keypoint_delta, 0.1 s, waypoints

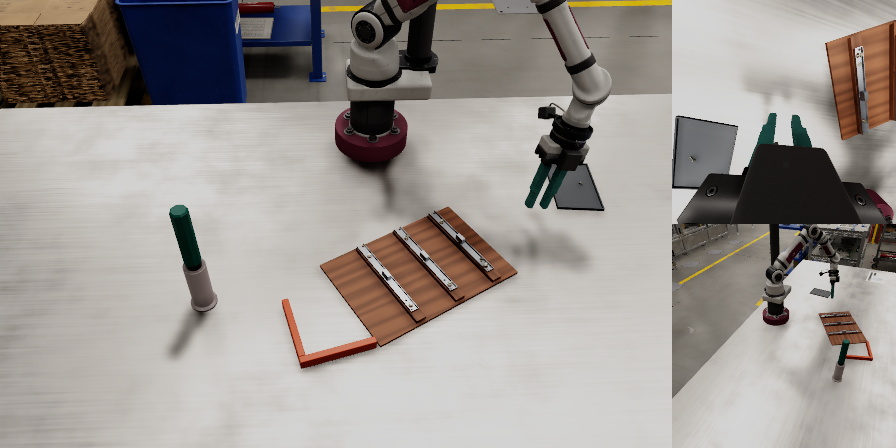R 394 769 805, -17 98 -14, -98 -18 -13, 21. Camera 1591, 0 72 70, 100 0 0

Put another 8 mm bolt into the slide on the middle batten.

R553503535515500524521506499
